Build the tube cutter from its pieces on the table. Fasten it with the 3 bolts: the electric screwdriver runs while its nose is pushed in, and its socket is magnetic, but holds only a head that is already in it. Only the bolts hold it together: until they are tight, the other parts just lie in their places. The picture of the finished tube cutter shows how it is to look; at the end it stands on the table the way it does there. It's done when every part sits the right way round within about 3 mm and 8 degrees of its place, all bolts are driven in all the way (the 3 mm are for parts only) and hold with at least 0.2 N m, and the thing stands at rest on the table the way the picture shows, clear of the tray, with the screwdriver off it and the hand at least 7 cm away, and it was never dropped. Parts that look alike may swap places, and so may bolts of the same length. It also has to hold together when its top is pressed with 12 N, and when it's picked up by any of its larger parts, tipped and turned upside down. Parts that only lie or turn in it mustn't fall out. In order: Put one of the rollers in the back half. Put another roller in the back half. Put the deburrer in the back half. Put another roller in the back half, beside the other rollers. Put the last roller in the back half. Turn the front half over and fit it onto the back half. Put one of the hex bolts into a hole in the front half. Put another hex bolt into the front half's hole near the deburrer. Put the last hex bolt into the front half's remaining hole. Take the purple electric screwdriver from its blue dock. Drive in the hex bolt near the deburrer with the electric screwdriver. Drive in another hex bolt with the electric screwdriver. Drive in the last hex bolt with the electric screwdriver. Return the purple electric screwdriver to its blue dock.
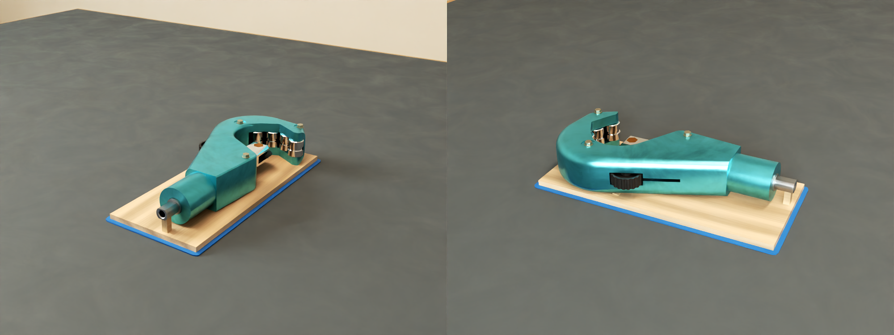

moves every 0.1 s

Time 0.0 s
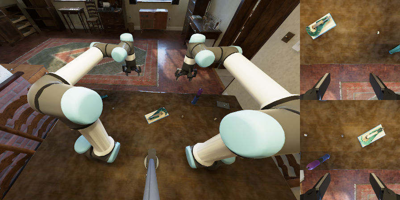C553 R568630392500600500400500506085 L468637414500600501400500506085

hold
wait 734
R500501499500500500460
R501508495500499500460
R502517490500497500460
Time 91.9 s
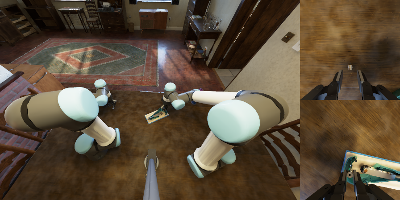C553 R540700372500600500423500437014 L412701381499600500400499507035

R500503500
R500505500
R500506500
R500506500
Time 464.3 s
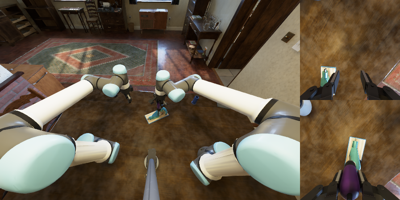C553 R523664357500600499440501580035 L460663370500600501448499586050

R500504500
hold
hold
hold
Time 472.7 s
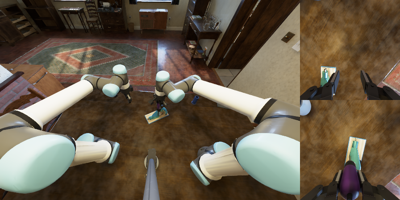C553 R523665357500600499440501580035 L460663370500600501448499586050

R501489501
R501482501
R503479506
R508484517
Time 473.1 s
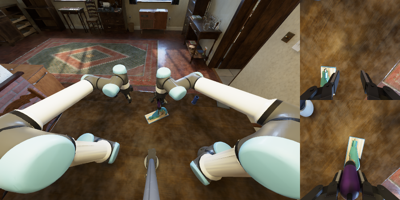C553 R523658358500600500440500580035 L460663370500600501448499586050

R514492527499500500500
R517496532
R516499531
R513500527
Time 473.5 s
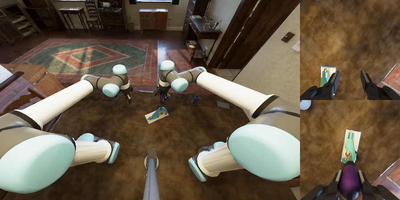C553 R529656370500600499440501580035 L460663370500600501448499586050

R509500519
R504499509
hold
R500499500
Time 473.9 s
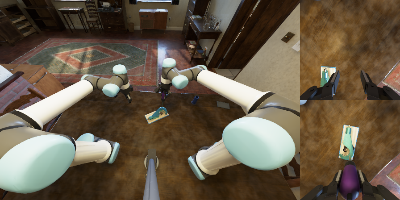C553 R532657376500600499440501580035 L460663370500600501448499586050

hold
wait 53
R500500500
R500504500
R501507500
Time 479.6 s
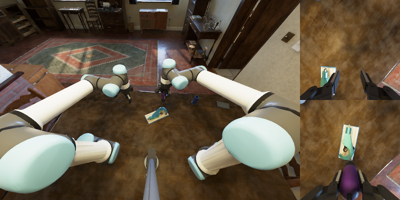C553 R532658376500600499440501580035 L460663370500600501448499586050

R501509500
R500508500
R500508500
R500506500
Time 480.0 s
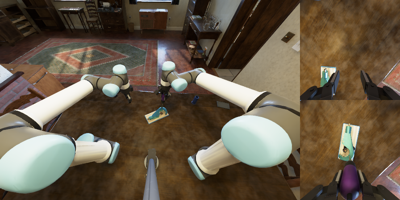C553 R533662376500600499440501580035 L460663370500600501448499586050

R500504500
R500503500
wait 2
R500502500
hold
R500503500
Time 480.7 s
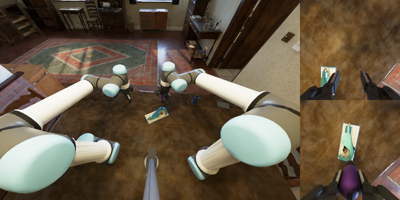C553 R532663376500600499440501580035 L460663370500600501448499586050

hold
hold
R500503500
R500504500
hold
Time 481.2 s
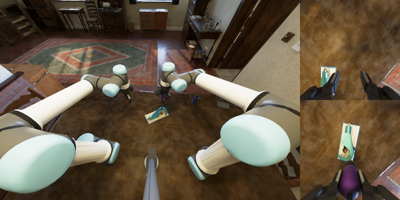C553 R532663376500600499440501580035 L460663370500600501448499586050

R500504500
R500505500
hold
hold
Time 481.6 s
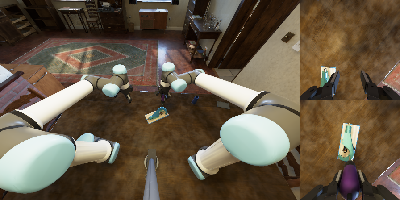C553 R532664376500600499440501580035 L460663370500600501448499586050

hold
hold
hold
hold
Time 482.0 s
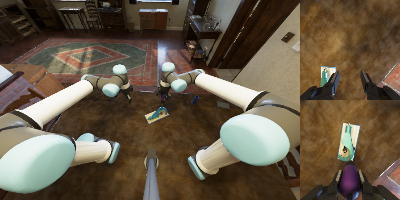C553 R532664376500600499440501580035 L460663370500600501448499586050

hold
R501504500
hold
R500504500
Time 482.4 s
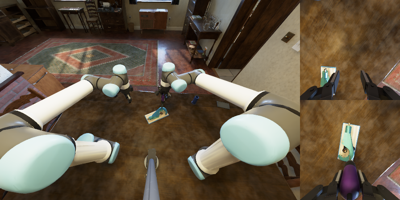C553 R533664376500600499440501580035 L460663370500600501448499586050

hold
R500504499
hold
hold
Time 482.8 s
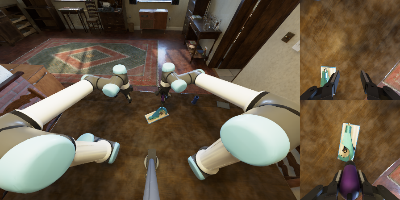C553 R532664376500600499440501580035 L460663370500600501448499586050

hold
R500504500
hold
hold
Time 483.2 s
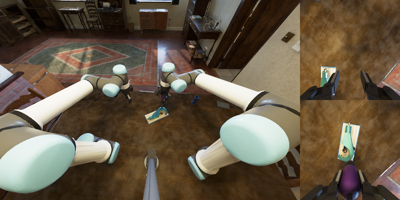C553 R532664376500600499440501580035 L460663370500600501448499586050

hold
hold
hold
R500504500
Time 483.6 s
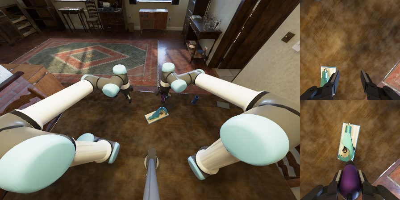C553 R532664376500600499440501580035 L460663370500600501448499586050

hold
hold
R501504499
hold
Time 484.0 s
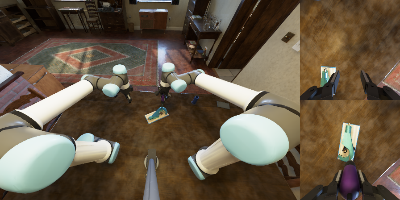C553 R532664376500600499440501580035 L460663370500600501448499586050

hold
R500504500
hold
hold
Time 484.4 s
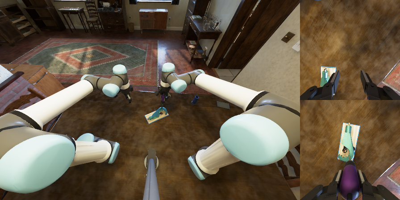C553 R532664376500600499440501580035 L460663370500600501448499586050

hold
hold
hold
hold
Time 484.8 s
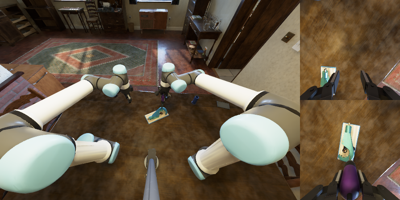C553 R532664376500600499440501580035 L460663370500600501448499586050

R500504499
hold
R500504500
hold
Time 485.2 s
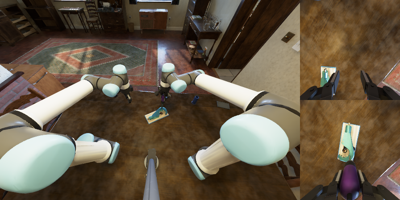C553 R532664376500600499440501580035 L460663370500600501448499586050

R501504500500500500500
hold
R500504499
R500504499
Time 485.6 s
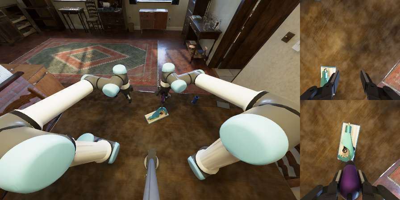C553 R532665376500600499440501580035 L460663370500600501448499586050

hold
hold
hold
hold
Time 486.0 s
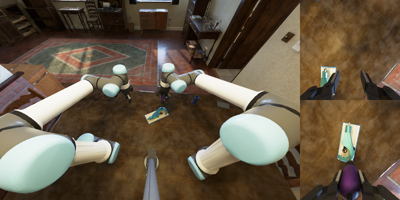C553 R532665376500600499440501580035 L460663370500600501448499586050

hold
R500504500
hold
hold
